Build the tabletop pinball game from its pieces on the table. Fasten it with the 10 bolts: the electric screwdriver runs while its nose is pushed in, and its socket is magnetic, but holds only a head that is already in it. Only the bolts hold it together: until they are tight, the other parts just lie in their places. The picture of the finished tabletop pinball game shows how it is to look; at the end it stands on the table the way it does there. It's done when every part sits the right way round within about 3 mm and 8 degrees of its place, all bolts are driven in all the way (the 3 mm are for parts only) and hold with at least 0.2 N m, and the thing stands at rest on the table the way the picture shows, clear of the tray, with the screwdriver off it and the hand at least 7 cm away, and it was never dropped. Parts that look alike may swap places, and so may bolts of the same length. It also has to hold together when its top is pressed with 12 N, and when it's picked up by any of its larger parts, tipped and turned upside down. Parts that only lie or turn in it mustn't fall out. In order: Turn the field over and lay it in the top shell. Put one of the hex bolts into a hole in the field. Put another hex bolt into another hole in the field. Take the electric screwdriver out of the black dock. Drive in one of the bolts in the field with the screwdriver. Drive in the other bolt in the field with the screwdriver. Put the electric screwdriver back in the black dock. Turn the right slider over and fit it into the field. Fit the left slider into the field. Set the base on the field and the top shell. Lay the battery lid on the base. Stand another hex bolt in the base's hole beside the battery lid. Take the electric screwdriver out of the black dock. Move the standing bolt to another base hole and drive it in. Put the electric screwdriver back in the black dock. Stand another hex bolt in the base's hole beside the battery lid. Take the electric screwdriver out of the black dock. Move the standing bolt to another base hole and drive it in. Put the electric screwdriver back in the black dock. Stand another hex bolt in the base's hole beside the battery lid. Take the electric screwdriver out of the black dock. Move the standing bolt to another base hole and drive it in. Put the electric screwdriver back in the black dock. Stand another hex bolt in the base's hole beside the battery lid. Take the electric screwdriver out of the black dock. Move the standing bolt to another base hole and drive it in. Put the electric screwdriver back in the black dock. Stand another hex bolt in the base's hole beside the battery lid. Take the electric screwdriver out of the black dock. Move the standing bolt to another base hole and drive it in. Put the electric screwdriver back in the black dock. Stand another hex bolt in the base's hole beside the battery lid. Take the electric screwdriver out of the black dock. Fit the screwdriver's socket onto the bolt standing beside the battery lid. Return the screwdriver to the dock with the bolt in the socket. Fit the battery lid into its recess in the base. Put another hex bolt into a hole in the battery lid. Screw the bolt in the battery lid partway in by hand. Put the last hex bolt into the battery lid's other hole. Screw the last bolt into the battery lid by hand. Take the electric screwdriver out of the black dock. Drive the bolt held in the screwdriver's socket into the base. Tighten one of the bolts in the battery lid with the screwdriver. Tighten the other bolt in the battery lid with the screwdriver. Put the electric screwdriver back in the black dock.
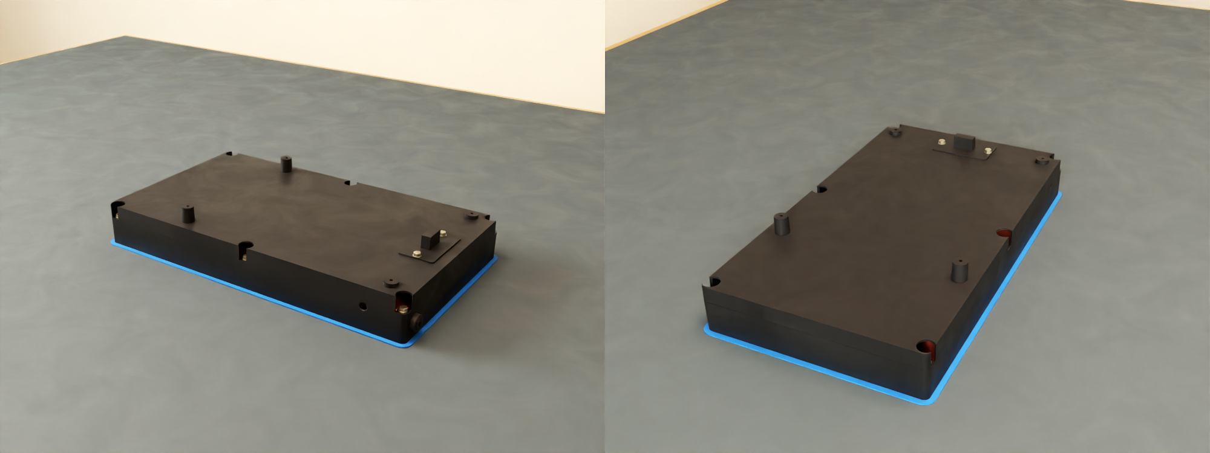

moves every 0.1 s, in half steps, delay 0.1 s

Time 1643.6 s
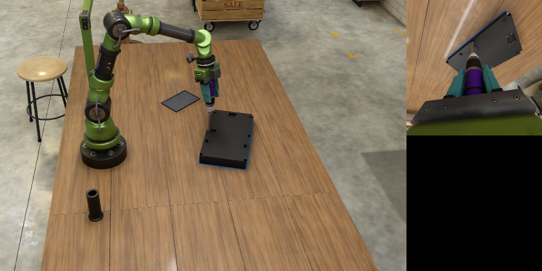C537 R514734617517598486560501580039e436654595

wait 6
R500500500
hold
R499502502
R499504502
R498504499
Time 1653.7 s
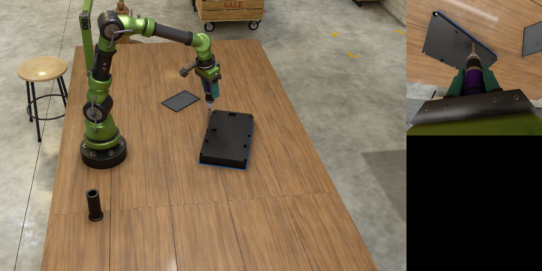C537 R514731621519598512441501581039e432652592

R488490517500496500500
R492492512
R496496507
R497498501
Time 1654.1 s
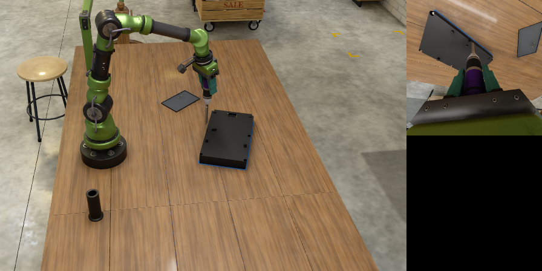C537 R512729624518598513439501579039e430652592

hold
hold
hold
hold
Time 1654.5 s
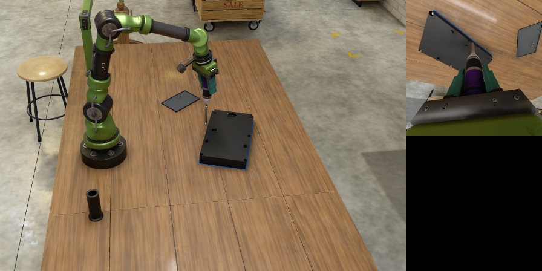C537 R511729624518598513439501579039e430652592

hold
hold
hold
hold
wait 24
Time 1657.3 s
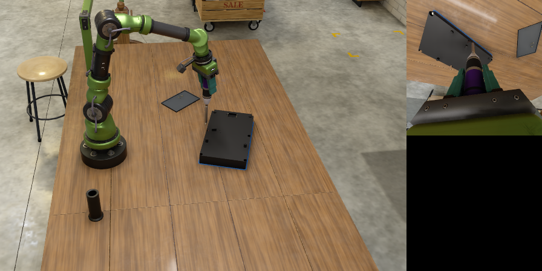C537 R511729624518598513439501579039e430652592

hold
hold
hold
hold
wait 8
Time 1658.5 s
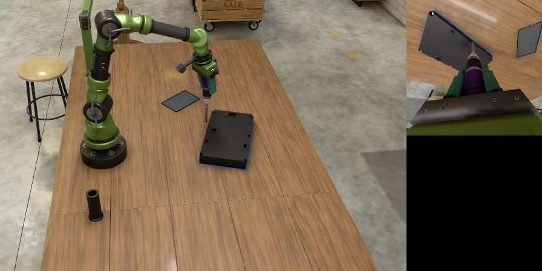C537 R511729624518598513439501579039e430652592

hold
hold
hold
hold
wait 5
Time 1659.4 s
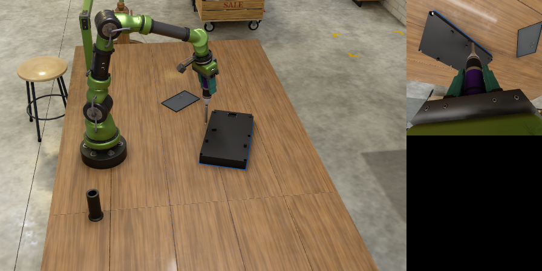C537 R511729624518598513439501579039e430652592

hold
hold
hold
hold
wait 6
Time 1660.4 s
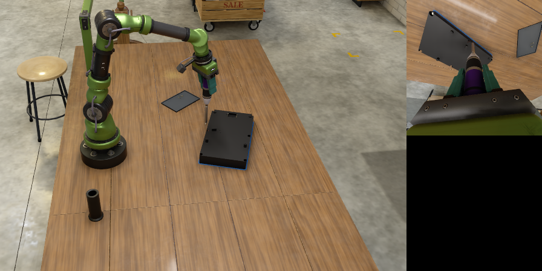C537 R511729624518598513439501579039e430652592

hold
hold
hold
hold
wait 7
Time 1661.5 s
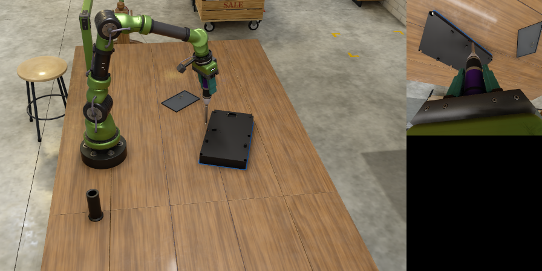C537 R511729624518598513439501579039e430652592

hold
hold
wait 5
R497494495500502500500
R495490484500508500500
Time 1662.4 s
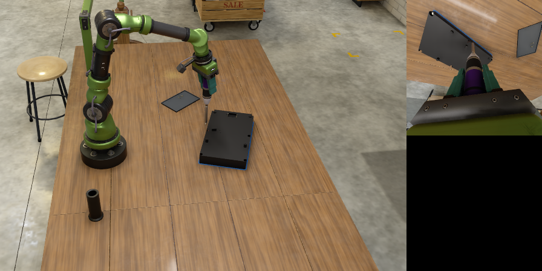C537 R511729624518598513439501579039e430652592

R489484469500514500500
R483476455500522500500
R481470443500528500500
R477468434500532500500
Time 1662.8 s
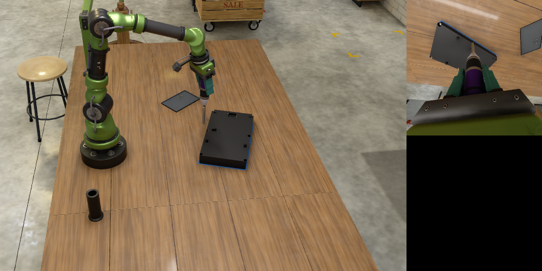C537 R509725616520597510450501586039e425651592

R477470427500536500500
R479472428500538500500
R482476431500538500500
R488480433500538500500
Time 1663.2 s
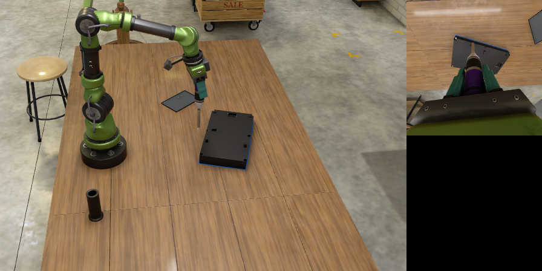C537 R504719601522597505475501597039e415650593

R489484436500538500500
R491486438500538500500
R490488440500538500500
R488490439498536499500
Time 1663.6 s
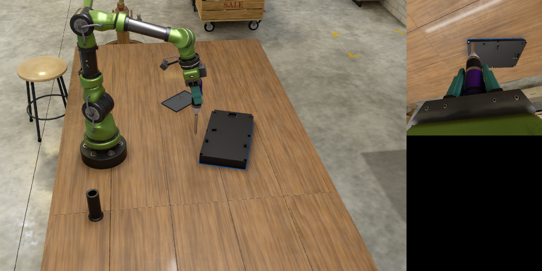C537 R502716586523597499504501600039e412650594

R484494440498536499500
R483496442499538502500
R483496442499538502500
R481496441500538500500
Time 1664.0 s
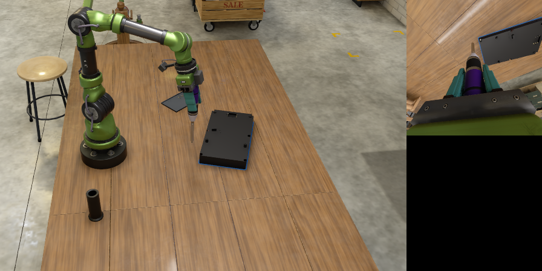C537 R498715573521597492532501595039e411650594

R479496441500538500500
R481496441500538500500
R481498441500536500500
R478500445500536500500
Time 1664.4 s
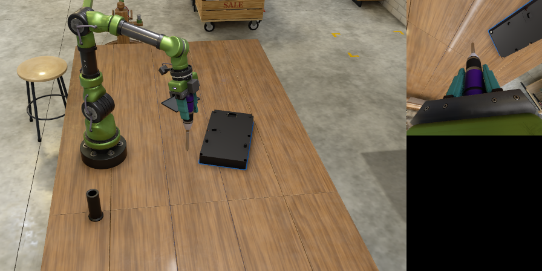C537 R494714560518597486558501582039e411650594

R476498446498538499500
R474498445498538499500
R471498446500538500500
R468498450500538500500
